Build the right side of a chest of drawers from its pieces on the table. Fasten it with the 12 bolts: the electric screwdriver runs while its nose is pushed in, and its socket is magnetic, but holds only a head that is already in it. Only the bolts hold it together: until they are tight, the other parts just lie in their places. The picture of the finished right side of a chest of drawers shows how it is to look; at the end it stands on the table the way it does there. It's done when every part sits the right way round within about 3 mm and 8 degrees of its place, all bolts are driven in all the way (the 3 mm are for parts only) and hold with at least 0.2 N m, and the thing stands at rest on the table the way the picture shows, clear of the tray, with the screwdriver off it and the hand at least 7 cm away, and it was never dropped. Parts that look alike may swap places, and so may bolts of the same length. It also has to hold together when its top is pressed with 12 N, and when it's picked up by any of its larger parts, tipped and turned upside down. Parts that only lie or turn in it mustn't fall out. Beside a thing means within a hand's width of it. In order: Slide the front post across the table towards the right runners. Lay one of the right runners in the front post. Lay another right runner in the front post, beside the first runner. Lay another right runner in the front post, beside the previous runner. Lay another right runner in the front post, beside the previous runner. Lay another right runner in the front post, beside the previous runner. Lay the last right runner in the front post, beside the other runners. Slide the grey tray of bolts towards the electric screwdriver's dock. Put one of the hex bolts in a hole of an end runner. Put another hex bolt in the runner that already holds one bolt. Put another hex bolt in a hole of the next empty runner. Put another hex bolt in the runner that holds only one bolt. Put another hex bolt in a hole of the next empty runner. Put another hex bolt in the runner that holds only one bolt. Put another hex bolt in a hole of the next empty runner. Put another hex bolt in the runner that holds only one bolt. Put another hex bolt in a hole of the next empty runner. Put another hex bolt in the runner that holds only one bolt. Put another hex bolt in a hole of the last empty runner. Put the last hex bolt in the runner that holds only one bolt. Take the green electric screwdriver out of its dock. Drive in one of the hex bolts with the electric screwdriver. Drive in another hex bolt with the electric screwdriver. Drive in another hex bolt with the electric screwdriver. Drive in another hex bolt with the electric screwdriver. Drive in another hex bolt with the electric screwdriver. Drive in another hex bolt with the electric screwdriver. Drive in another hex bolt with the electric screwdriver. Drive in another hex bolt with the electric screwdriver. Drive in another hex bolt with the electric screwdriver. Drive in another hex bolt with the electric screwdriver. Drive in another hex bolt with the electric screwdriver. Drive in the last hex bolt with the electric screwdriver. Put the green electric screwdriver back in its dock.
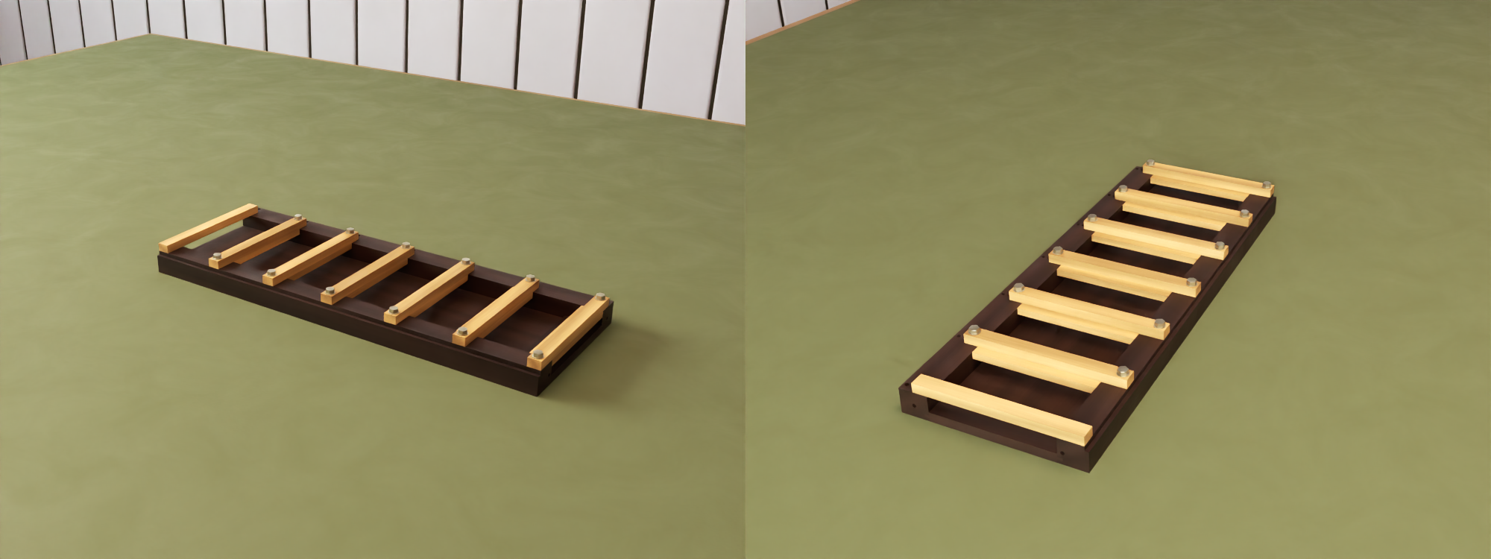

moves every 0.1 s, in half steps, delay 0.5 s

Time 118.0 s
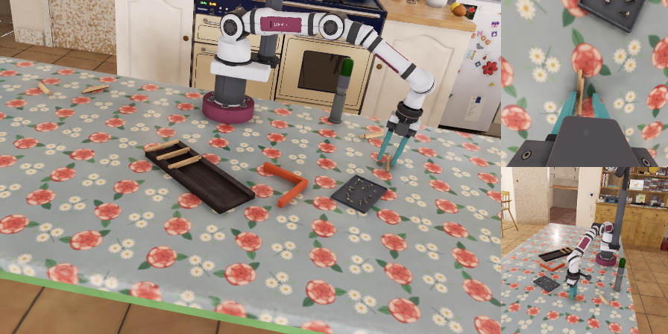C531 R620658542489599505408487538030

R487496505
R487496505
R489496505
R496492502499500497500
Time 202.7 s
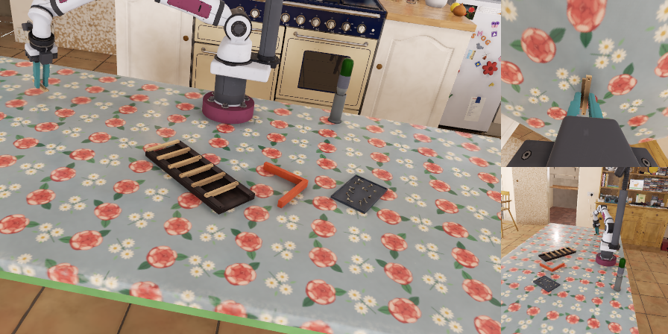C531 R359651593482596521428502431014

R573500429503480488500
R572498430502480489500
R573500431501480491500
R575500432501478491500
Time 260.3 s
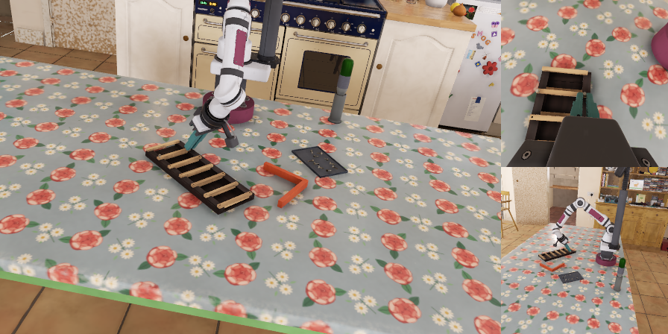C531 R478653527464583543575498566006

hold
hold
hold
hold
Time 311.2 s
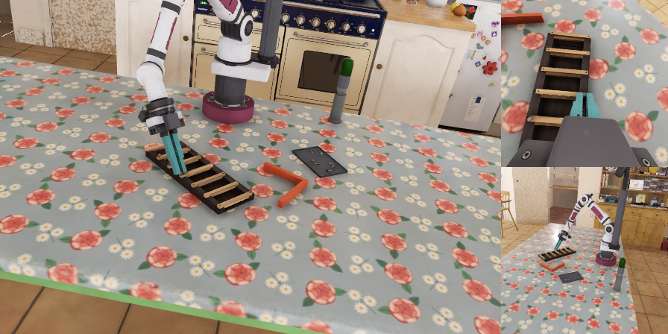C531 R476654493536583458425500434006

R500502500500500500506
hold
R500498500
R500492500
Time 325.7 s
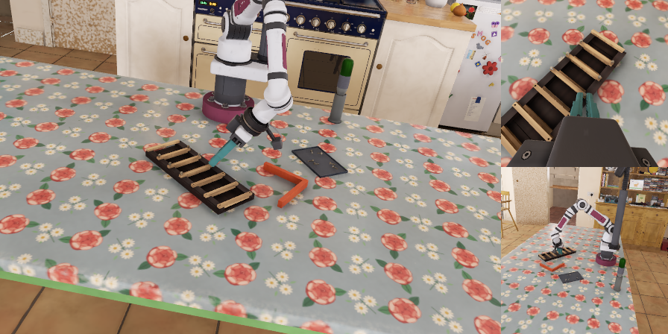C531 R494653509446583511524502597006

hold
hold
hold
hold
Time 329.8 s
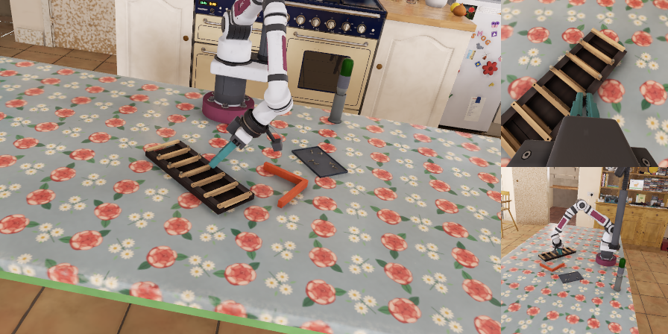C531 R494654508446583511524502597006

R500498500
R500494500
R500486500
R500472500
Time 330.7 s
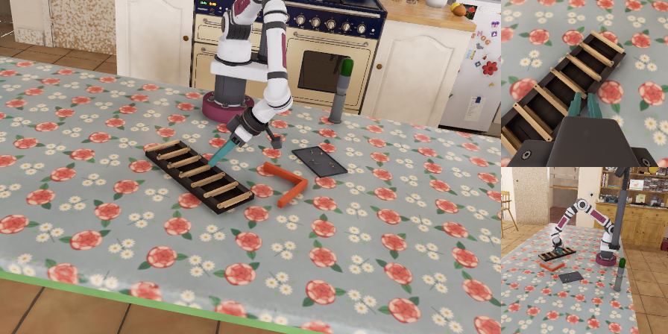C531 R494651508446583511524502597012

R540502505528434509500
R540504505528436512500
R542504506528436512500
R542504509528436512500
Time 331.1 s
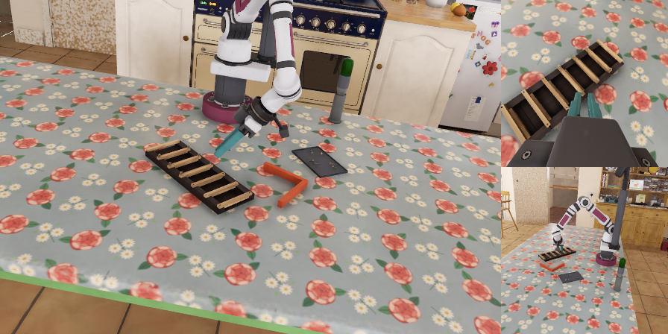C531 R499645509440580505498493600012

R541504511529436515500
R541504511530438516500
R541504511530438516500
R540504513529438517500
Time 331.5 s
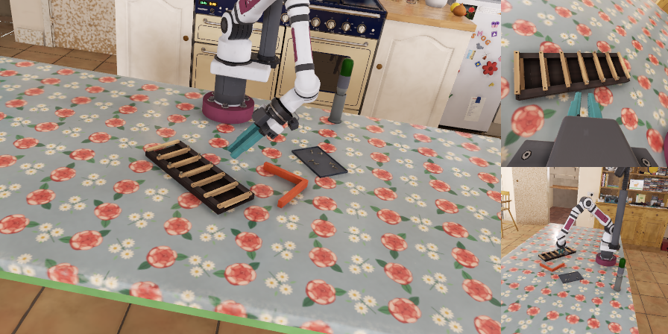C531 R508646510435575489452470583012

R539504514530436520500
R539504514529438522500
R539502514529438522500
R539502514528438524500
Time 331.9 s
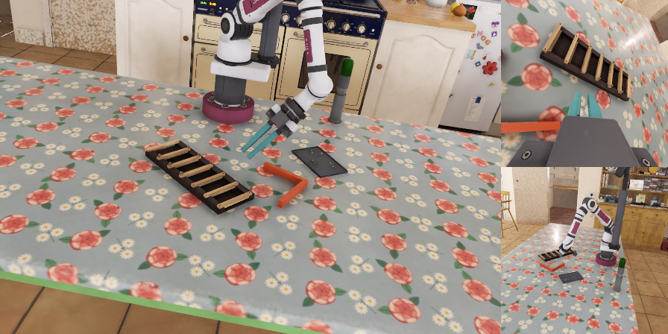C531 R517646512435571473426448543012

R539504517528440524500
R539504517526440525500
R538502516525440527500
R538504519524440528500
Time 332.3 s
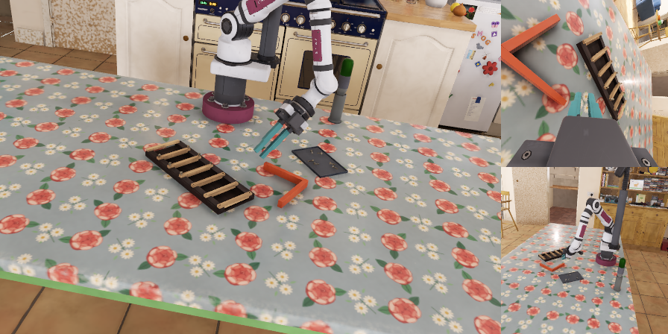C531 R526647516440568458428431492012

R538504523524438528500
R538504526523438530500
R538504526523440530500
R536504525520440531500
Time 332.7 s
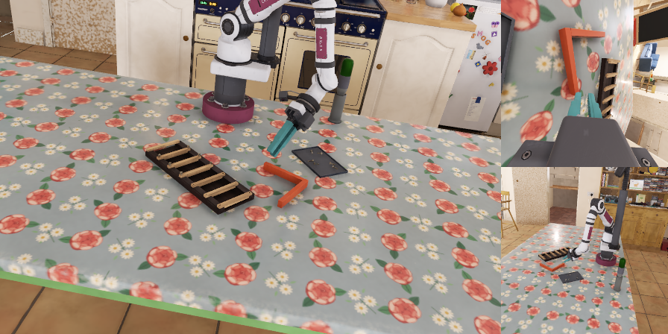C531 R535648519450566445457425449012

R538504523517440531500
R536504525517440531500
R537506527517438531500
R536506529516438533500
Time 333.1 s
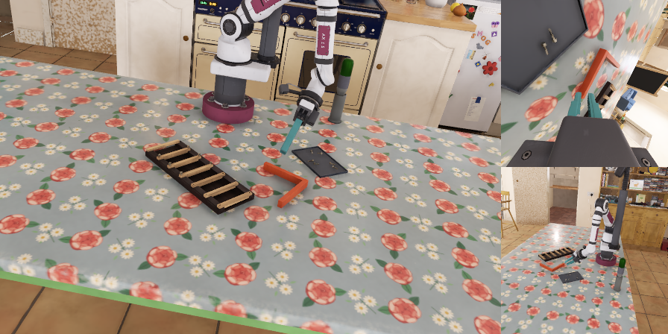C531 R544649525463567435505432427012

R533504530514438533500
R532502531511438534500
R534502532511438534500
R535504531509438533500
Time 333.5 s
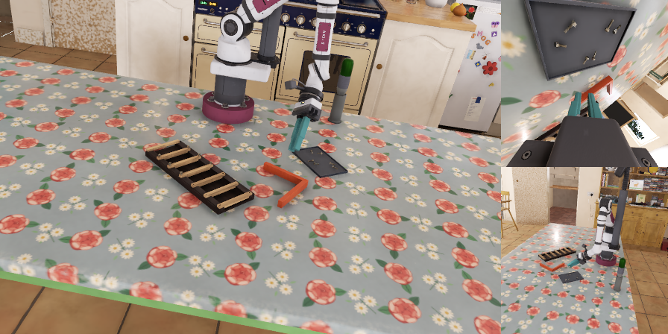C531 R552650531479568430555449434012

R534504532509438533500
R529506532507442529500
R524512526505450525500
R518516520502464518500
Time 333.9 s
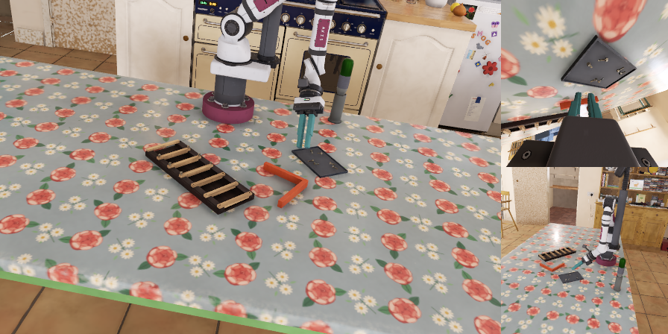C531 R559651538494571430590473466012

R509516511502482508500
R502514504502494501500
R500508500
hold
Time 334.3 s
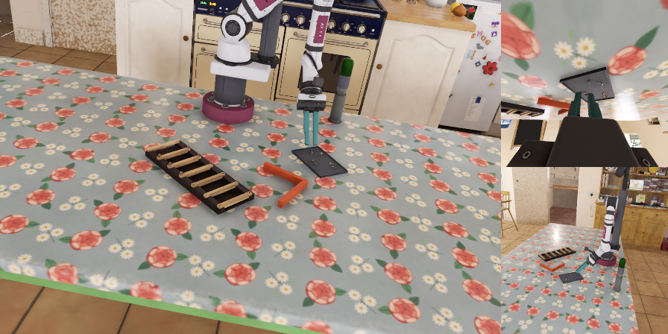C531 R566652545508574433600497508012

hold
hold
hold
hold
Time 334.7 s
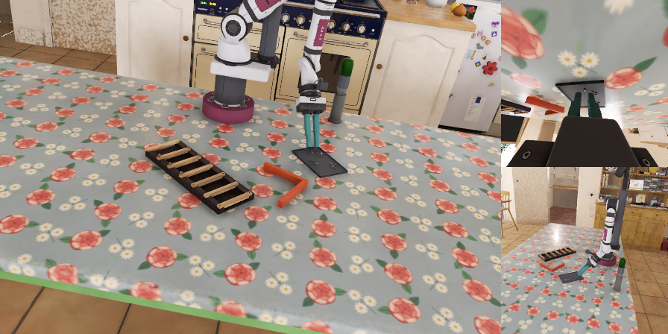C531 R567655547511575435599500516012

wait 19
R500502500500502500500
R500506500502508501500
R500512500502512501500
R500512500500508500500
R500510500500504500500
R500506500
R500502500500500500497
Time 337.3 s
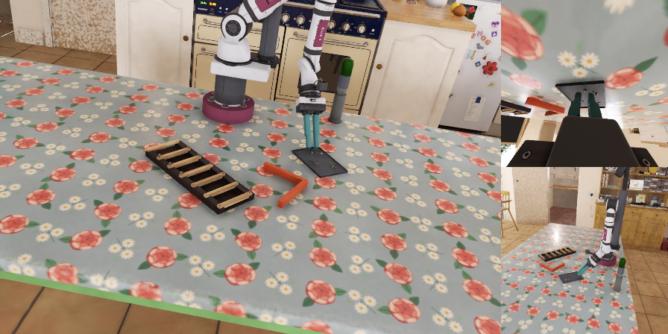C531 R567656546510575435599500515012

R500502500500500500497
hold
R498502499500500500497
hold
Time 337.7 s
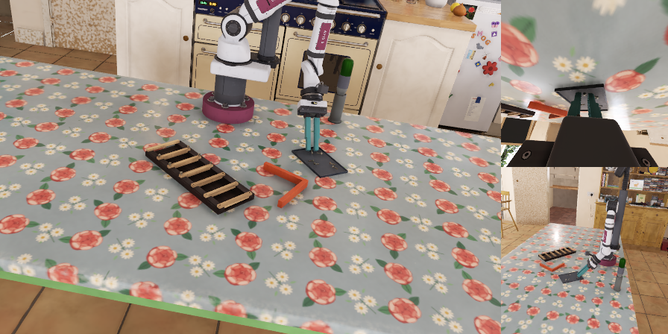C531 R567658546506575434600500509012

R500502500
hold
hold
hold
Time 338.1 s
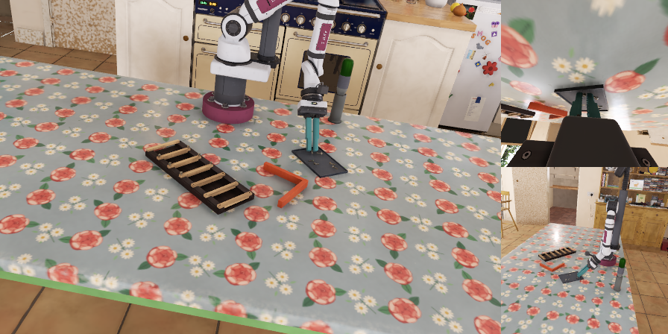C531 R567658546506575434600500509006

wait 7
R500496500
R500486500
R496476495499510494500
R490472486498522489500
R482476476494538481500
R476486467489552473500
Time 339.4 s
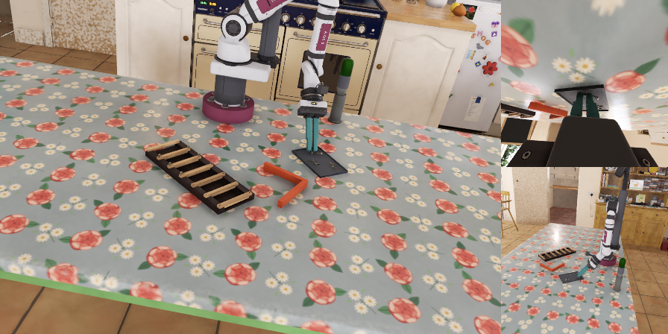C531 R567658546506575434600500509006

R471494464488560468500
R471496464486562467500
R471496464485562468500
R470496465484562467500
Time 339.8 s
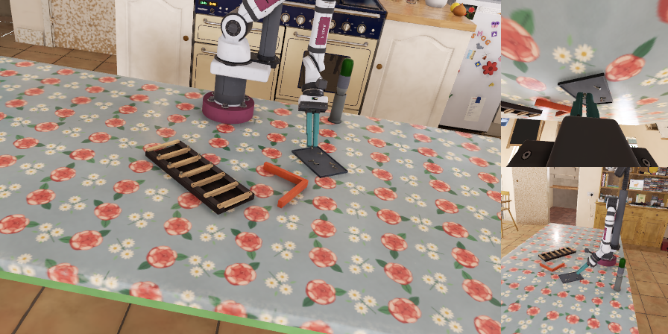C531 R565652543501573432599492493006

R468496466479562467500
R466496468479562467500
R467496470479560467500
R467496470478560468500
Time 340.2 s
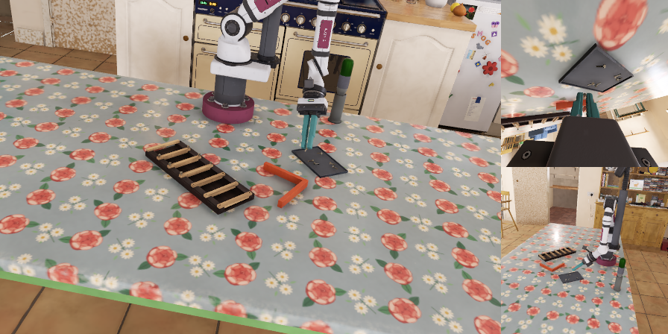C531 R559651535486569429581466451006

R467496470475560469500
R468496473475560469500
R468496473474558470500
R468498473471558471500
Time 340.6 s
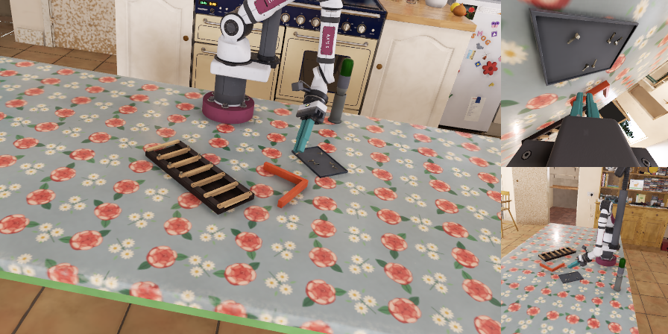C531 R551650527469564430539441429006

R468498473471560471500
R468496473471560471500
R468496476470558473500
R468496476469558474500
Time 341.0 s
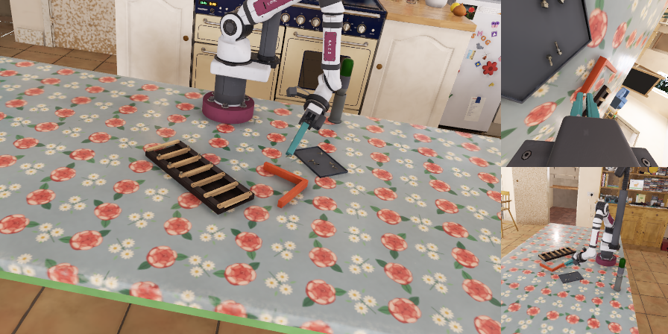C531 R544649521453561436490424435006

R465496476468558476500
R464496478467558478500
R464496478467558478500
R463496480467560478500
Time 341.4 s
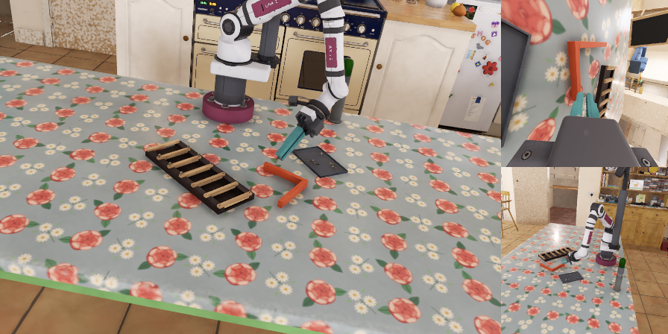C531 R536649515439560448448421468006

R465496481466560479500
R464498482466560482500
R464498482468560483500
R465498481467562485500
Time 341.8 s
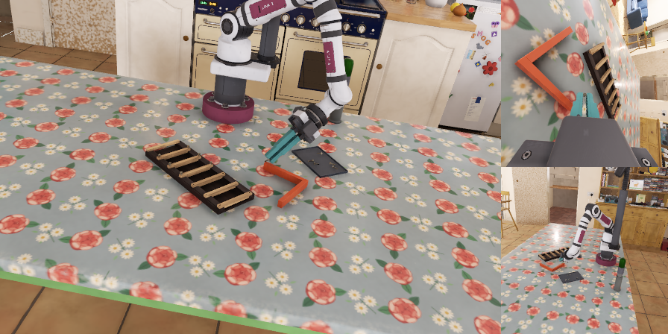C531 R528648510430562463430430515006

R465496481467562485500
R462496481466562486500
R461498483467562488500
R462496484469562489500
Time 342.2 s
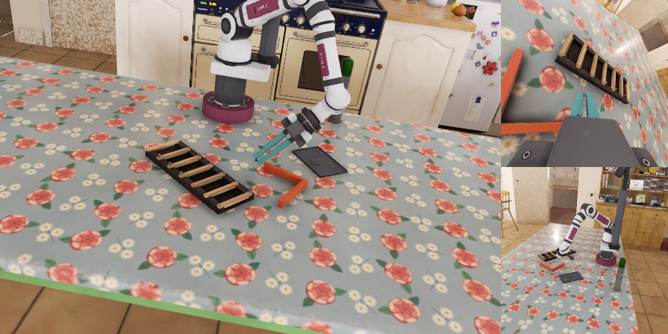C531 R520647506427566482440450562006

R462496484470560491500
R461498486471560493500
R469506489477548494500
R481514492485530497500
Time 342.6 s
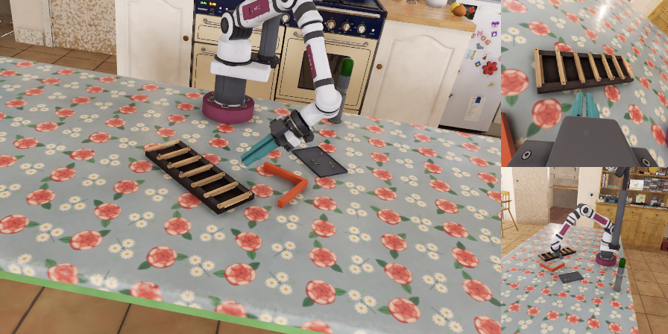C531 R512647502430572500475476594006

R491518496493514500500
R495514497
R498508499500500500500
hold
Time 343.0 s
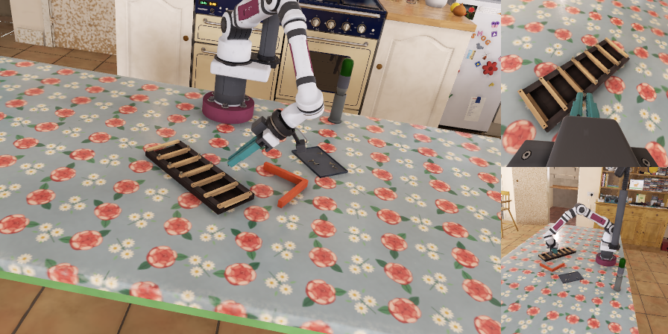C531 R504647499438577514517496598006

hold
hold
hold
hold
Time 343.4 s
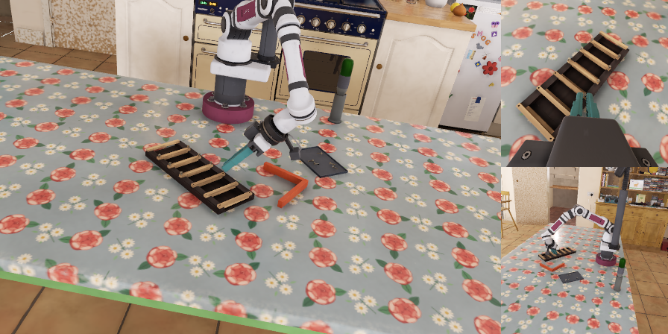C531 R502650499439578516524499597006

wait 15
R499504502
R498506503
R498508503
R499508502
R499506502
R500506500
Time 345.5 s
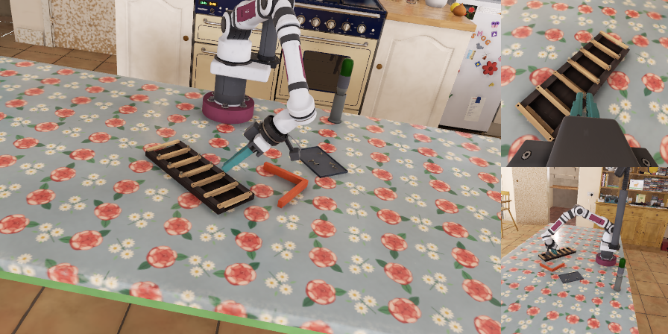C531 R502650499439578516524499597006

hold
R500506500500500500500
hold
hold
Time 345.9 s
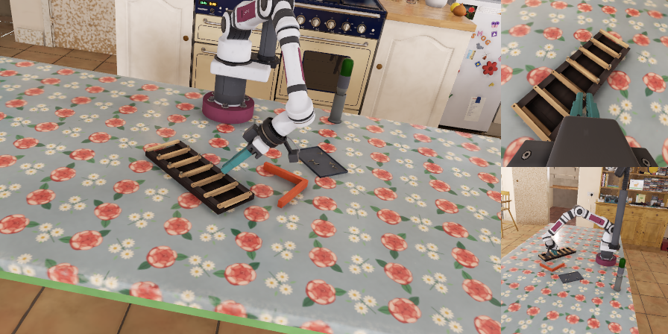C531 R502652499439578516524499597006

hold
hold
hold
hold
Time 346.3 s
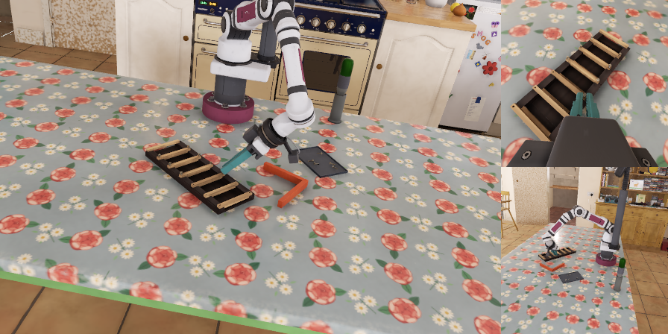C531 R502652499439577516524499597006

R502506501
R503506499
R503504499
hold
hold
